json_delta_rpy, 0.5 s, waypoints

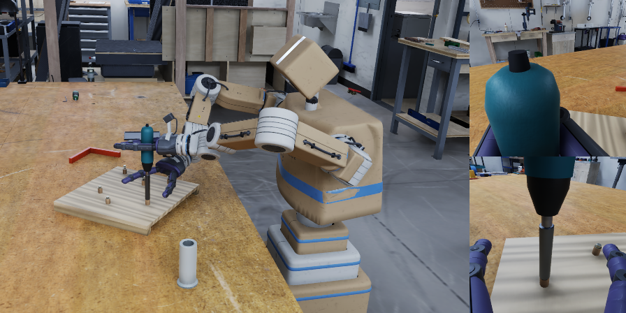R 578 94 846, 70 68 -20, 70 -71 0, 126, tips 0 -75 146, 0 74 147. L 627 61 969, 92 -38 -6, -38 -93 0, 0, tips 0 -22 143, 0 -30 157. Base. Camera 674 1410 1440, -24 -90 -35, -97 24 5

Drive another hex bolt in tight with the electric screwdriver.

{"right": {"position": {"x": -0.1, "y": 0.0, "z": 0.1}, "thumb": {"thumb_x": 0.0, "thumb_y": 0.8, "thumb_z": 0.0}, "index": {"index_x": 0.0, "index_y": 0.4, "index_z": 0.1}}, "left": {"position": {"x": -0.6, "y": -0.3, "z": 0.0}, "rotation": {"roll": -0.1, "pitch": -0.3, "yaw": -0.1}, "thumb": {"thumb_x": 3.0, "thumb_y": -35.0, "thumb_z": -34.0}, "index": {"index_x": -3.0, "index_y": 56.0, "index_z": -18.0}}, "base": {"forward": 0.1, "left": 0.1, "turn_left": 0.0}}
